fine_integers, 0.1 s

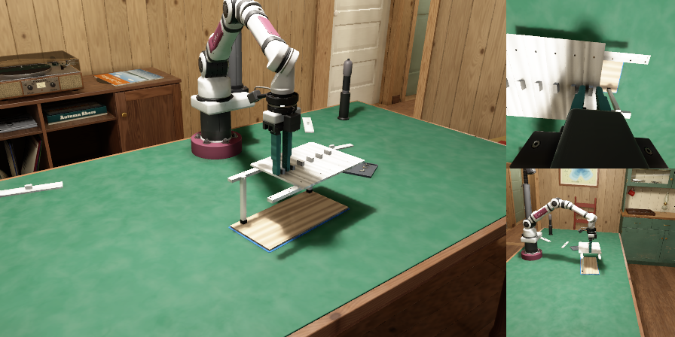R 498 -120 149, 0 1 -100, 13 -99 -1, 20. Camera 1231 -710 570, -75 52 -41, 57 82 0
49800,-11963,14909,-31209,-1975,-35,1987

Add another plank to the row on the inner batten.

49391,-12272,16709,-31217,-1838,-36,1986
